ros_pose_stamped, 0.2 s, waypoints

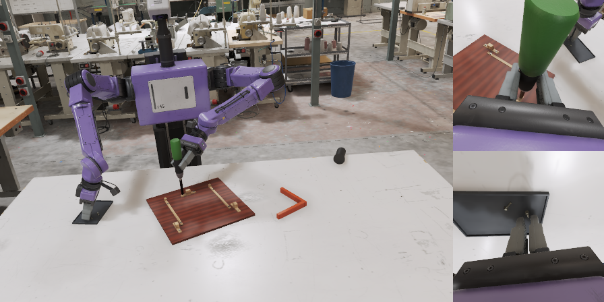R 565 -382 783, -4 -34 -94, 99 -12 0, 10. L 520 -28 905, 57 -67 -49, -76 -64 -1, 31. Base. Camera 1825 -63 1562, -89 15 -43, 20 98 -7
right_pose: {position: {x: 0.5649, y: -0.3822, z: 0.7835}, orientation: {x: 0.738, y: 0.652, z: -0.129, w: 0.113}}
right_gripper: {position: 0.0102}
left_pose: {position: {x: 0.5196, y: -0.0277, z: 0.9053}, orientation: {x: 0.781, y: -0.365, z: 0.461, w: 0.211}}
left_gripper: {position: 0.0307}
base: {forward: 0.0000, left: 0.0000, turn_left: 0.000}

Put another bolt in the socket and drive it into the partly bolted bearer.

right_pose: {position: {x: 0.5664, y: -0.3822, z: 0.7773}, orientation: {x: 0.736, y: 0.654, z: -0.128, w: 0.113}}
left_pose: {position: {x: 0.5197, y: -0.0278, z: 0.8982}, orientation: {x: 0.782, y: -0.365, z: 0.459, w: 0.211}}
left_gripper: {position: 0.0000}
